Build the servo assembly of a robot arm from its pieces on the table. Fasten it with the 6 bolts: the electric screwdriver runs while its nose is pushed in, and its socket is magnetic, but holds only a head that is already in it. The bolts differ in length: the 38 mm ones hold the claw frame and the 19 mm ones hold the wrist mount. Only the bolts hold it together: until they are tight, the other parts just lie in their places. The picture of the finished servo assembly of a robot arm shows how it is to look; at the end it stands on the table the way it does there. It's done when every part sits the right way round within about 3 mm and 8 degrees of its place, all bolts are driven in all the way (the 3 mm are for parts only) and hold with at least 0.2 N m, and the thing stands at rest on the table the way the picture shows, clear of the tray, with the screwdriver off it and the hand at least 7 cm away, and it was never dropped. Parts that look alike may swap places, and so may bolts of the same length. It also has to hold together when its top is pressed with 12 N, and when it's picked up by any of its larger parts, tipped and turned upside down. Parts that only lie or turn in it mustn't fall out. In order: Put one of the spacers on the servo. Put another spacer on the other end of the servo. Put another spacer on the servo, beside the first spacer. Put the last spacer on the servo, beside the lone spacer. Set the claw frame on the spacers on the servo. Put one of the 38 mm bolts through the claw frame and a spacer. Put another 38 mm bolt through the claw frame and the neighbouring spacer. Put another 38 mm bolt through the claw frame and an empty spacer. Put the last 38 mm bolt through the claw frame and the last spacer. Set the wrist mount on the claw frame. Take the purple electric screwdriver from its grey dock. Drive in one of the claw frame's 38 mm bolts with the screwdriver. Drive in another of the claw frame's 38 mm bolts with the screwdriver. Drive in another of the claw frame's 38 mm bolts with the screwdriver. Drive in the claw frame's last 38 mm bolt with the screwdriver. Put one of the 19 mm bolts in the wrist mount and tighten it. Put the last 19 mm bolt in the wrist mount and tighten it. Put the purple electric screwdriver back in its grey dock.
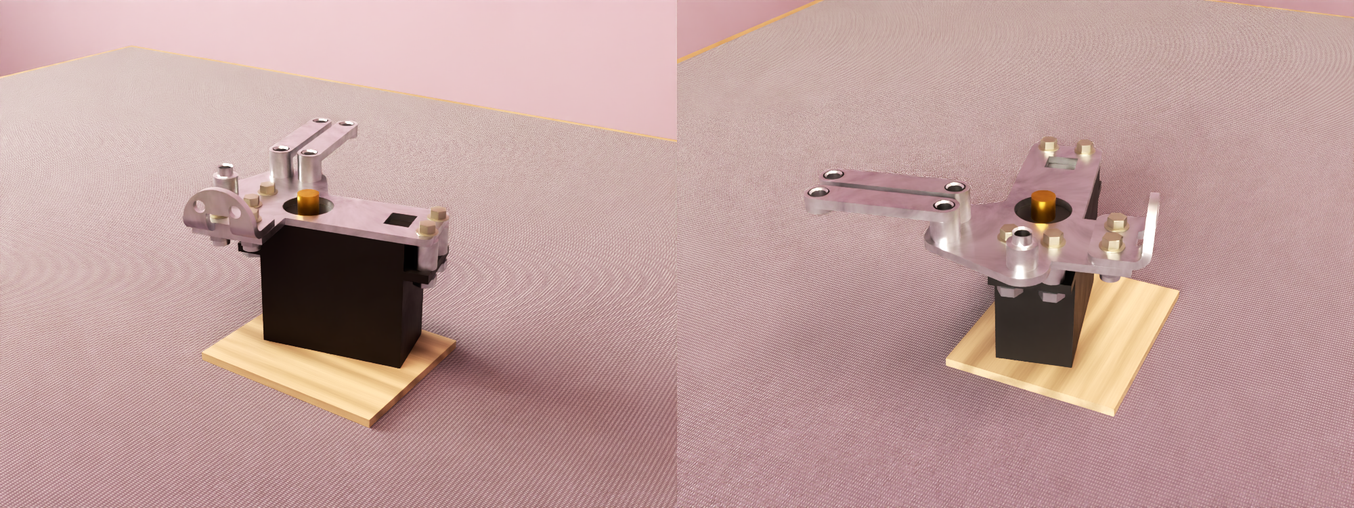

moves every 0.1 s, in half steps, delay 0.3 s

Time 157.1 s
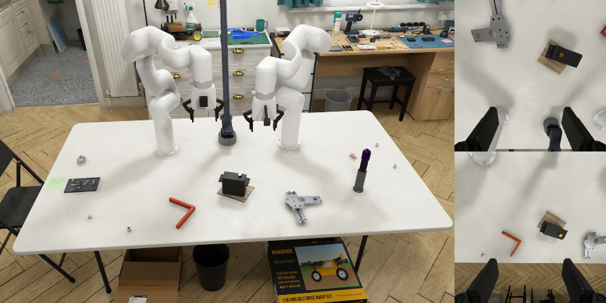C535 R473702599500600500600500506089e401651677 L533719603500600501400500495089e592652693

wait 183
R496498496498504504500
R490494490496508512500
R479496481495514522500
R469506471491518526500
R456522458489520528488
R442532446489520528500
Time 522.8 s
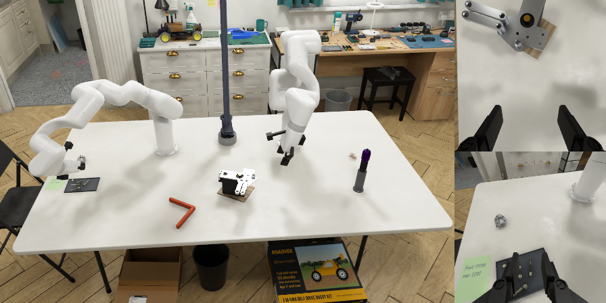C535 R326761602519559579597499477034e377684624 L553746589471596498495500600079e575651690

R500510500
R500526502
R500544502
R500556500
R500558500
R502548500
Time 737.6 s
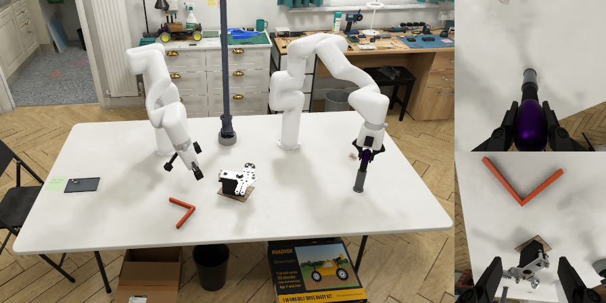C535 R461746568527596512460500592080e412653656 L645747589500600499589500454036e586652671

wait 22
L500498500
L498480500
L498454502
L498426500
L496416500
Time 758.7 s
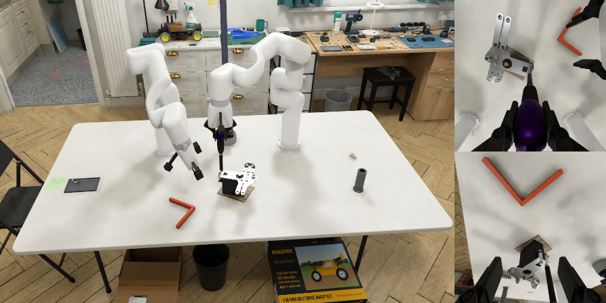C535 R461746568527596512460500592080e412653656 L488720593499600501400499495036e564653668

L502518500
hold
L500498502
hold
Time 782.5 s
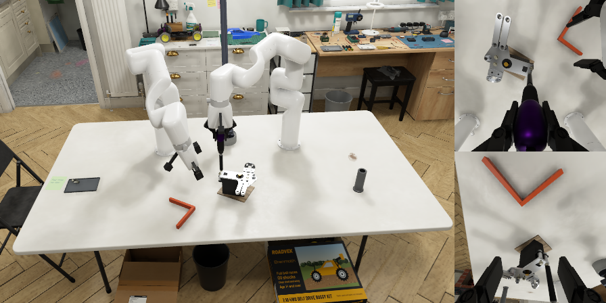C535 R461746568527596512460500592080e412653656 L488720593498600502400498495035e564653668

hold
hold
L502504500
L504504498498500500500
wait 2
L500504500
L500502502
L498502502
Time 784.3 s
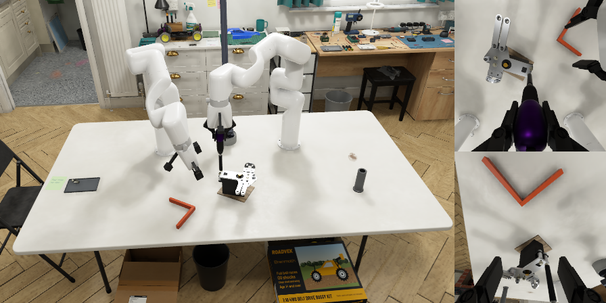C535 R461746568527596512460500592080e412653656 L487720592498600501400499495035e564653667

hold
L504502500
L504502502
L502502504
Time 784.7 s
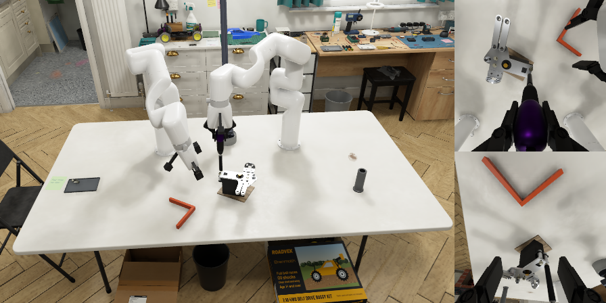C535 R461746568527596512460500592080e412653656 L487720592498600501400498495035e564653667

L500502504
hold
L498502502
hold
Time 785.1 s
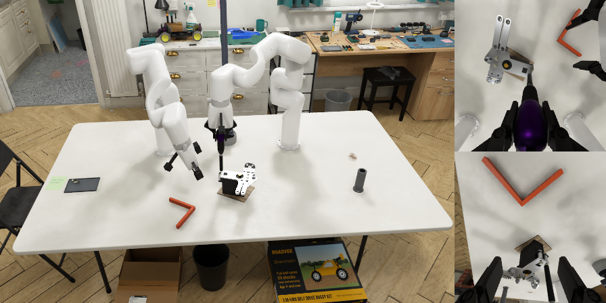C535 R461746568527596512460500592080e412653656 L488720592498600501400498495035e565653668

L498502500
hold
hold
hold
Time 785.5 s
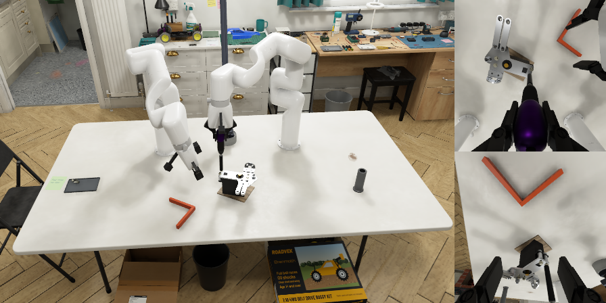C535 R461746568527596512460500592080e412653656 L488720592498600501400498495035e565653668

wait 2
L498504502
L498506502
L498508502
L500510502502500500500
L500512502
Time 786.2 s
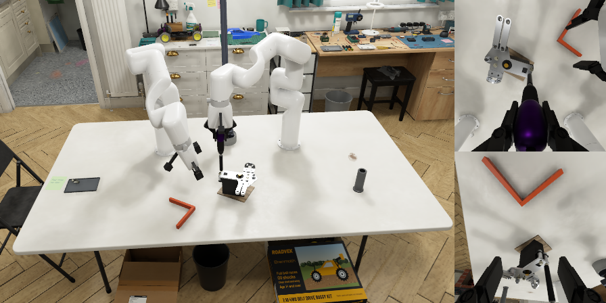C535 R461746568527596512460500592080e412653656 L487720592498600501400498495035e564653668

L500512502
L502514502
L502514502
L500514502
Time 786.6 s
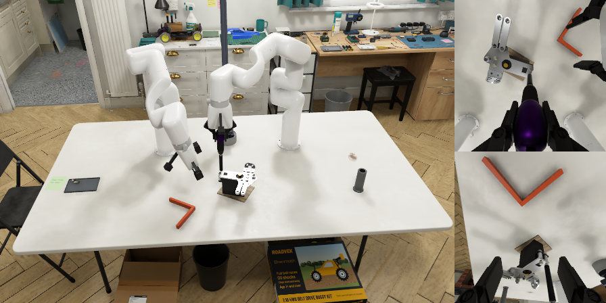C535 R461746568527596512460500592080e412653656 L487721593498600502400498495035e564653668

L498516506
hold
hold
hold
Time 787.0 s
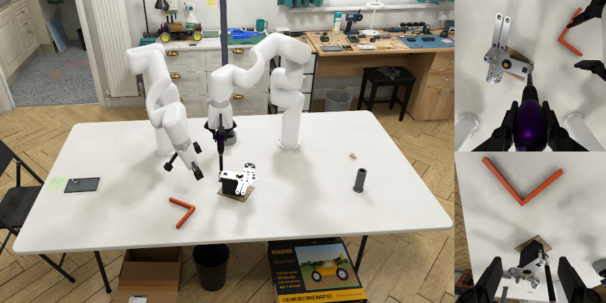C535 R461746568527596512460500592080e412653656 L488721593498600502400498495035e565653668

hold
L500518506
hold
L500498500500500500500
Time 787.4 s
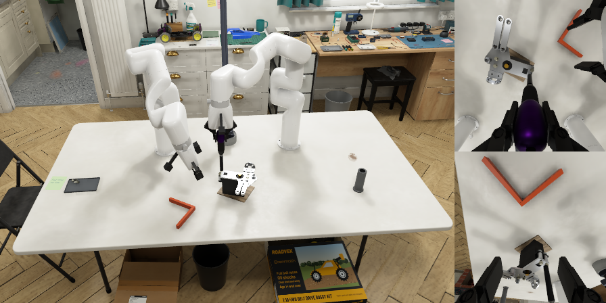C535 R461746568527596512460500592080e412653656 L487721593498600501400498495035e565653668

L494498504
hold
hold
hold
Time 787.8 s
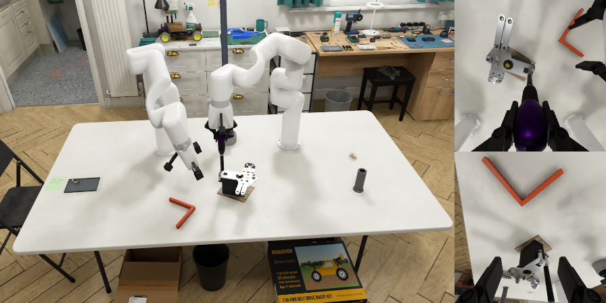C535 R461746568527596512460500592080e412653656 L488720593499600501400499495035e565653668

hold
hold
hold
hold
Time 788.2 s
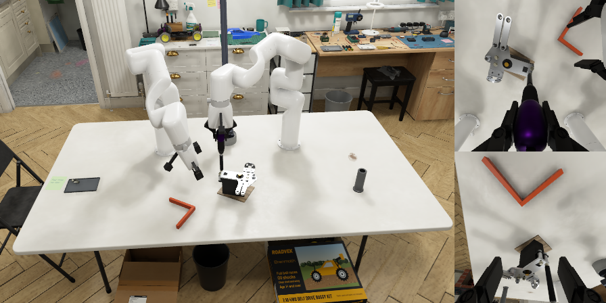C535 R461746568527596512460500592080e412653656 L488720593498600501400499495035e565653668

L500502502500500500500
L500496500
L500488500
L500480500
L496474498
L496474498
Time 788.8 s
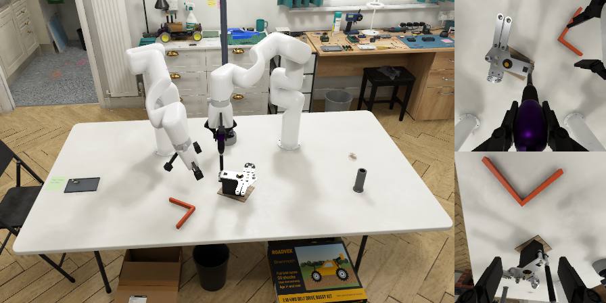C535 R461746568527596512460500592080e412653656 L488720593499600502400499495035e565653668

L498480498
L500486498498500502500
hold
L500498500
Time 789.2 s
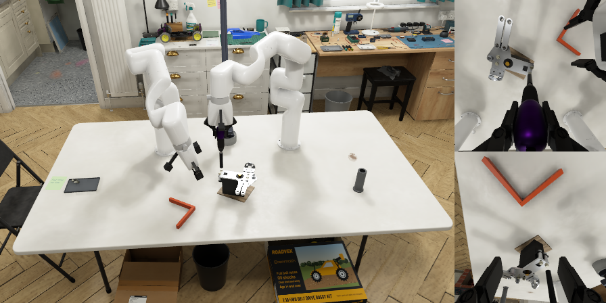C535 R461746568527596512460500592080e412653656 L488716593499600502400499495035e564653668

hold
hold
hold
hold
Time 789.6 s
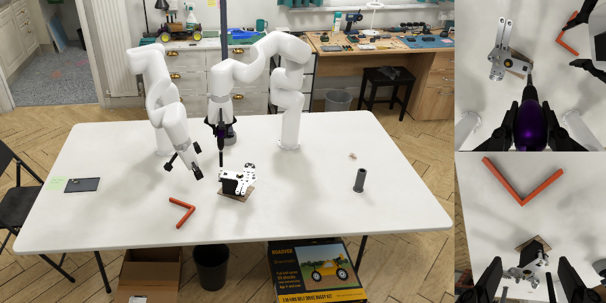C535 R461746568527596512460500592080e412653656 L488715592498600501400498495035e565653668

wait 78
L500500500
L500504502
L502508502498500498500
L502508502
L500508502
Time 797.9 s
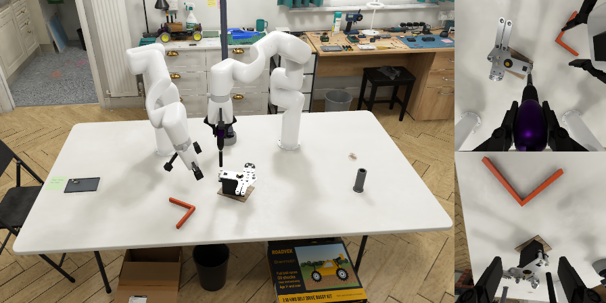C535 R461746568527596512460500592080e412653656 L488716593498600501400498495035e565653668

L500510502
L500510502
L500510500
L500508498
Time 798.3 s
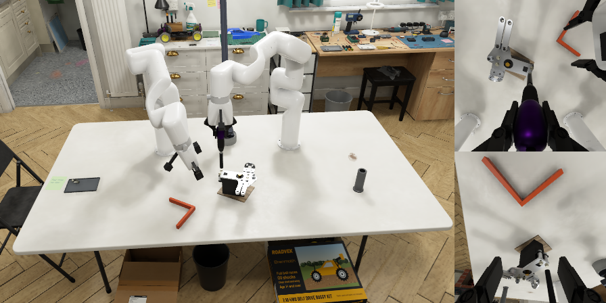C535 R461746568527596512460500592080e412653656 L488718593499600500400499495035e565653669

L500508498
L500508500
L500506500
L500510502500500498500
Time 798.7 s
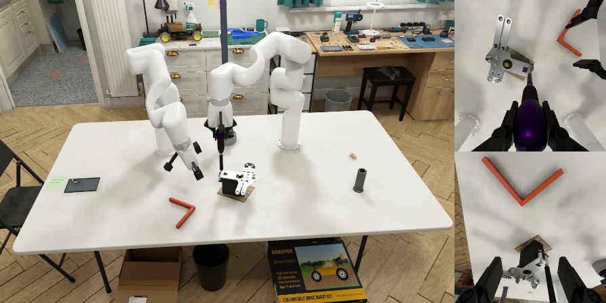C535 R461746568527596512460500592080e412653656 L488720593499600500400499495035e565653669

L500512502
L500516502
L502516502
L502516502
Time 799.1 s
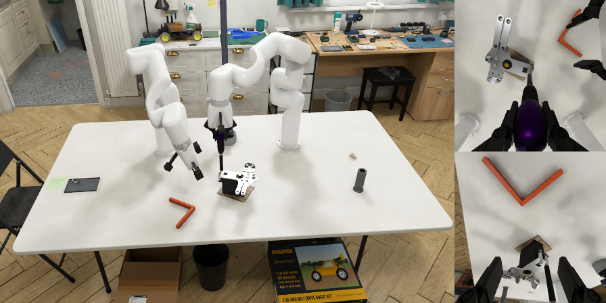C535 R461746568527596512460500592080e412653656 L487720593499600500400499495035e565653668

L504516502
hold
hold
hold
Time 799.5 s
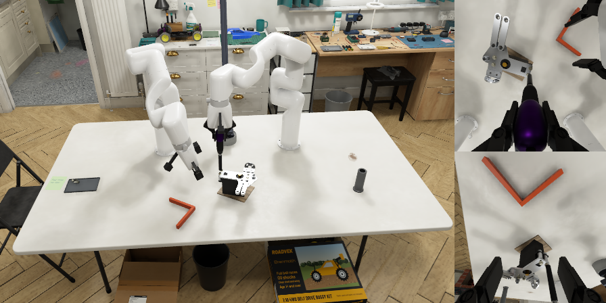C535 R461746568527596512460500592080e412653656 L487721593498600501400498495035e565653668

hold
L502516502502500500500
hold
hold
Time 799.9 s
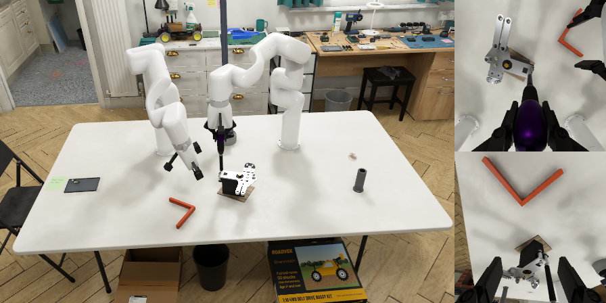C535 R461746568527596512460500592080e412653656 L487722593499600499400499495035e565653668

hold
L500510502
hold
hold
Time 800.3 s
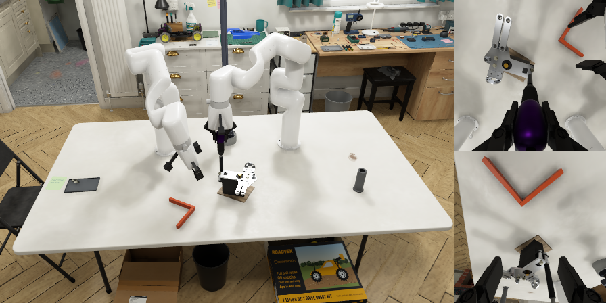C535 R461746568527596512460500592080e412653656 L488722593499600500400499495035e565653668

L500510502
hold
L502508500
L502504502
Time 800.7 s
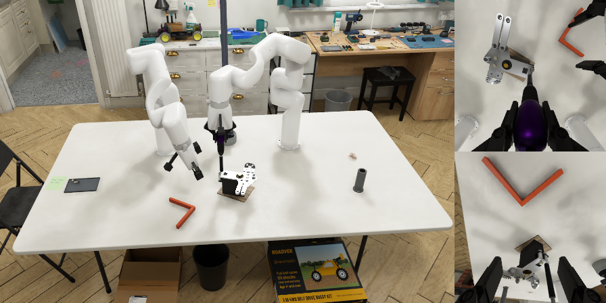C535 R461746568527596512460500592080e412653656 L487722593499600500400499495035e565653668

L502500502500500502500
hold
hold
hold
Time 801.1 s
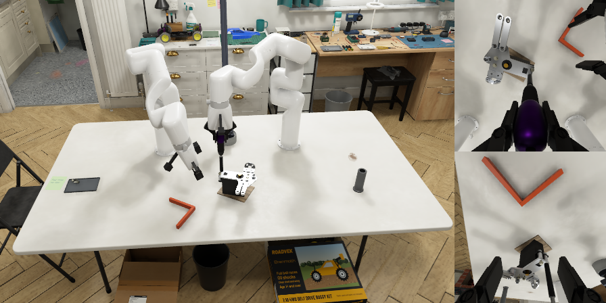C535 R461746568527596512460500592080e412653656 L488722593499600500400499495035e565653669

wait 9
L498506500
L498514502502500500500
L498520502
L498518504502500500500
hold
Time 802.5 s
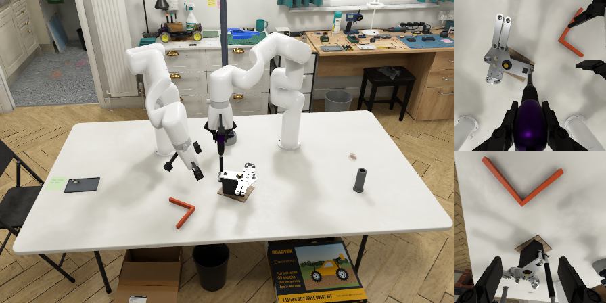C535 R461746568527596512460500592080e412653656 L488723593499600500400499495035e565653668

hold
hold
L500514502
L500510502
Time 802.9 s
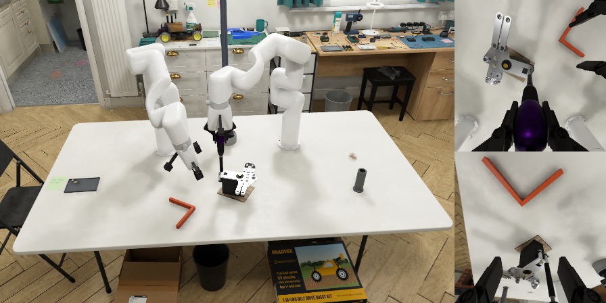C535 R461746568527596512460500592080e412653656 L487723593500600500400500495035e565653668

L500502500
L500494500500500502500
hold
hold
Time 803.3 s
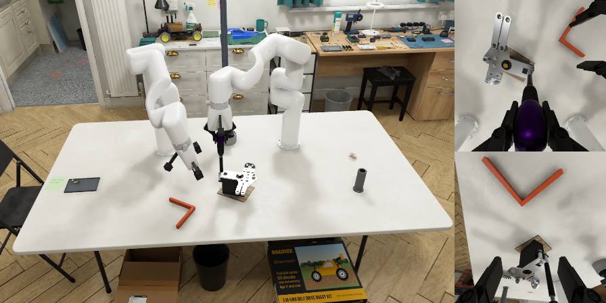C535 R461746568527596512460500592080e412653656 L487723593500600500400500495035e564653668

hold
hold
hold
hold
